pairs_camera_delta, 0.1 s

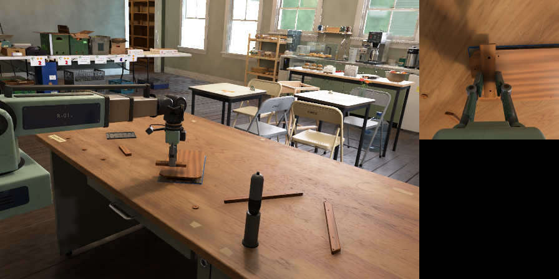R -144 86 1367, -5 95 31, 3 -31 95, 24. Base. Camera 578, 6 -95 -31

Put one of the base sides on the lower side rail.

position x=+27 y=+11 z=-25 grip=-24
